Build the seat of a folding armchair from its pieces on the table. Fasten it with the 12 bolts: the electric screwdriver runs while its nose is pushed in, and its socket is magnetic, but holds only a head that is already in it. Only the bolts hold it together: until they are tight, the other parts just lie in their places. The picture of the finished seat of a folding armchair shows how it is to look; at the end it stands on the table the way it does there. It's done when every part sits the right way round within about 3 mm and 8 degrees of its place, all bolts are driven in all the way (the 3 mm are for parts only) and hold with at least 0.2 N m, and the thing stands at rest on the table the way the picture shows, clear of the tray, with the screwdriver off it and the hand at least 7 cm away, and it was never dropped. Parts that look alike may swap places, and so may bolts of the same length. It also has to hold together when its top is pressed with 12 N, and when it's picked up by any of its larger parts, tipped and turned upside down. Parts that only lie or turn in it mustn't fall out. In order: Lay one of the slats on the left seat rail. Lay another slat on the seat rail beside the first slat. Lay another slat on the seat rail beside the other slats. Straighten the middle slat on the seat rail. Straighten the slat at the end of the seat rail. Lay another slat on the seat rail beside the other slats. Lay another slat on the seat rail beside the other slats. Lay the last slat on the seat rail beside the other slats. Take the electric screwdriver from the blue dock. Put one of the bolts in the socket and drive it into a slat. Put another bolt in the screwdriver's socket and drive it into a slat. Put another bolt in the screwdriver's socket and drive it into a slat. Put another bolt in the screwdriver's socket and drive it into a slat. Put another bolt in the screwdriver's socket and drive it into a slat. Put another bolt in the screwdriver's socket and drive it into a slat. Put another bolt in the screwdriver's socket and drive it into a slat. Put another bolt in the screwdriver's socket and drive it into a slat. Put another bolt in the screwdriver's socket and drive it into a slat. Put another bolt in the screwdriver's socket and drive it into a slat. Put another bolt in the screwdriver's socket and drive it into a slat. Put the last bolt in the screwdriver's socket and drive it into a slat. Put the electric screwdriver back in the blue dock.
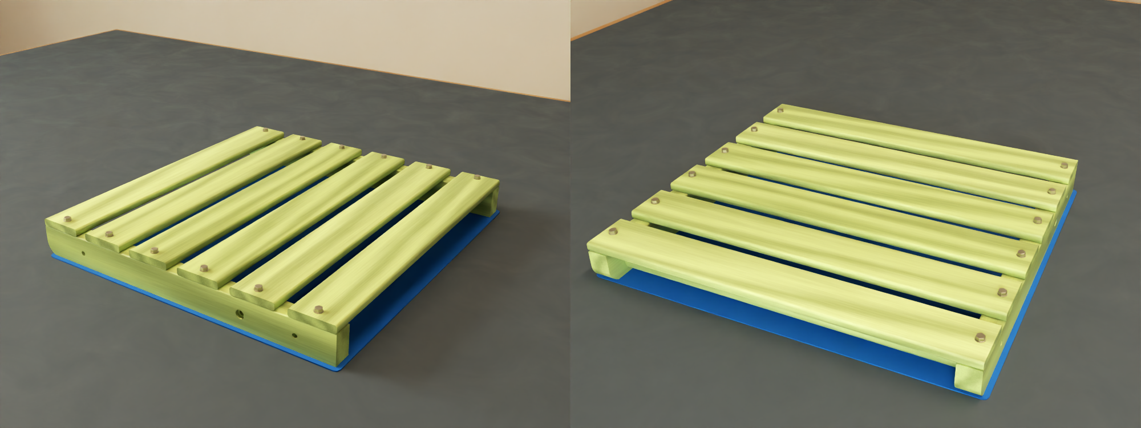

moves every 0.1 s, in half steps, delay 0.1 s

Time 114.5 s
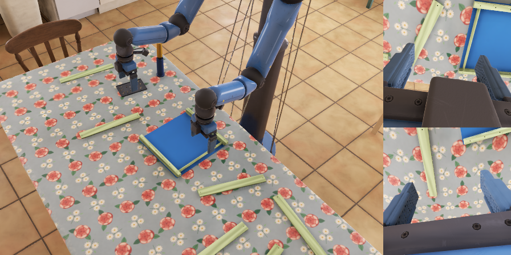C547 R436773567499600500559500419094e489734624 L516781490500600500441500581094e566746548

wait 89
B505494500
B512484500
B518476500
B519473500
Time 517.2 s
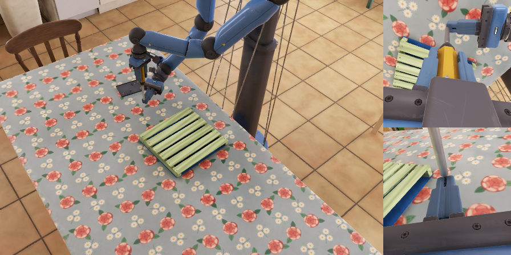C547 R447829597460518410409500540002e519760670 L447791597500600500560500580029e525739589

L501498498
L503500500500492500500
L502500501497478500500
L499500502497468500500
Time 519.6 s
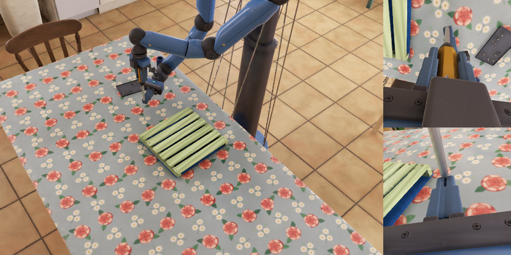C547 R447829597460518410408500540002e519760670 L447792596500600500428500569029e526740588

L500498500500486500500
hold
hold
hold
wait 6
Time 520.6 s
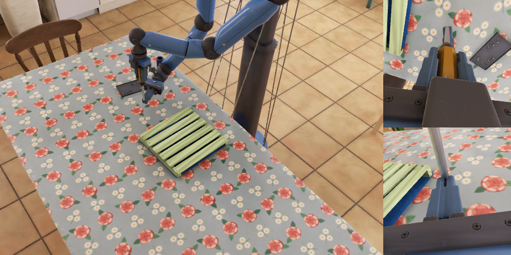C547 R447829597460518410409500540002e519760670 L447792596501600500422500562029e526740588

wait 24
R500500500500500500514
R500500500500500500508
hold
hold
hold
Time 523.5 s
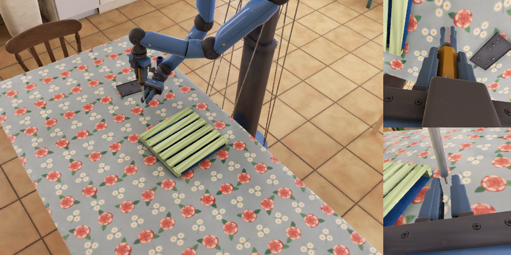C547 R447829597460518410409500540010e519760670 L447792596500600500422501562029e526740588

hold
hold
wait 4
R506502512
R512508527503500500500 L503498500
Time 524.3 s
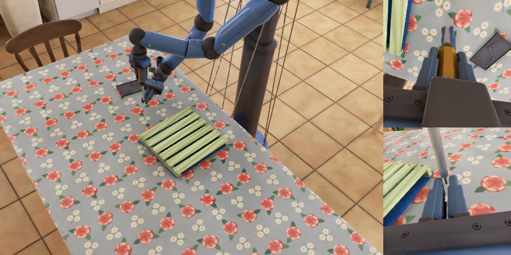C547 R447829598460518410409500540010e520760670 L447792596501600500422501562029e526740588

R510514537516496495500 L516500499
R502516541534494491500 L535504496
R495516544546494489500 L555506493
R492514544550494487500 L569508491
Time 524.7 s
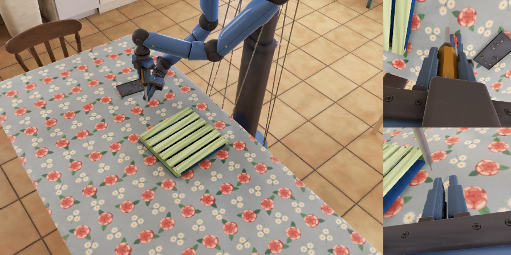C547 R448832605464535413407498537010e525759672 L452793596500600500422500562029e529742588

R491514546551494486500 L579508491
R488514549555494483500 L586510489
R488514553559494484500 L590512490
R484514558562492484500 L592514491
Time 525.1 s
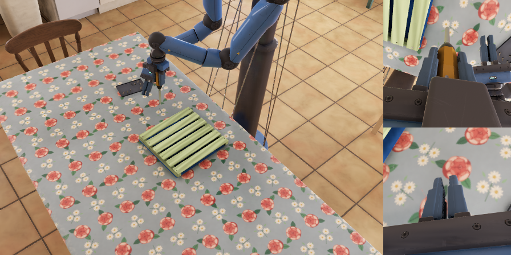C547 R445835618475574437405493531010e530759673 L472795593500600500422500562029e550754586

R485512561562492484500 L594514491
R485510564562494484500 L594514488
R488510563562492481500 L595514486500500500500
R487508560562492481500 L593514489
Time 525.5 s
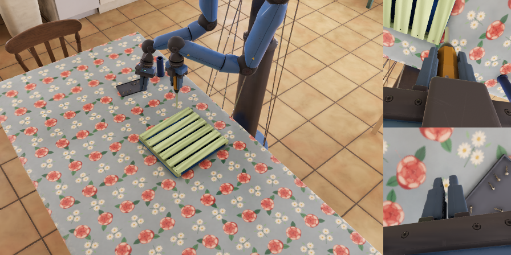C547 R441838632488596476403493522010e521760671 L493799591500600500422500562029e570759584

R487504560563492482500 L587514490
R487502560562492481500 L576512492
R488504556558492483500 L562512491
R492512547548492486500 L536512495
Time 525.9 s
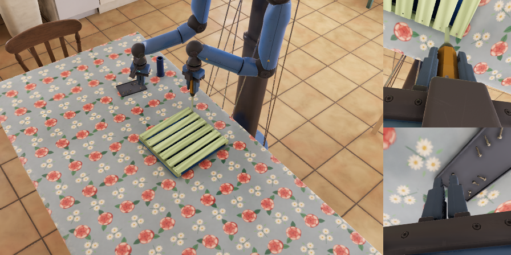C547 R438838645500598520401497515010e507759665 L510802589500600500422500562029e588759582

R495522534536494489500 L516512499
R497528518520498493500 L504508501
R500526507508498496500 L503504500
R502514501
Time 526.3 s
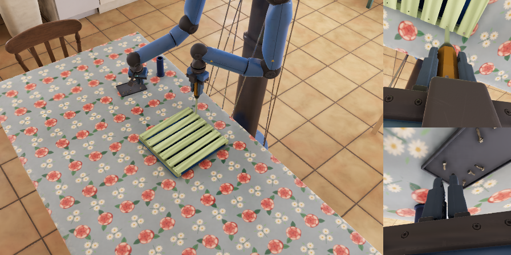C547 R437844650504593537401500512010e499757660 L512804588500600500422500562029e590759582

R503504500
hold
hold
hold
